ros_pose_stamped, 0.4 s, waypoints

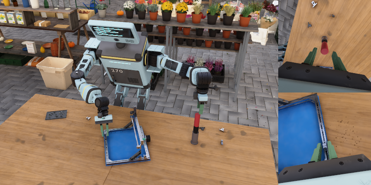R 672 61 43, 45 21 -87, 43 -90 0, 20. L 548 627 257, 0 0 -100, 97 26 1, 50. Base. Camera 1898 658 1190, -81 -24 -53, -28 96 -2
right_pose: {position: {x: 0.6722, y: 0.0606, z: 0.0427}, orientation: {x: -0.943, y: -0.211, z: -0.250, w: 0.056}}
right_gripper: {position: 0.0203}
left_pose: {position: {x: 0.5483, y: 0.6265, z: 0.2567}, orientation: {x: 0.610, y: 0.793, z: 0.003, w: 0.001}}
left_gripper: {position: 0.0501}
base: {forward: 0.0000, left: 0.0000, turn_left: 0.000}

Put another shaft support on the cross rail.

right_pose: {position: {x: 0.6558, y: 0.0413, z: 0.0728}, orientation: {x: -0.961, y: -0.146, z: -0.210, w: 0.107}}
left_pose: {position: {x: 0.5484, y: 0.6264, z: 0.2567}, orientation: {x: 0.609, y: 0.793, z: 0.004, w: 0.001}}
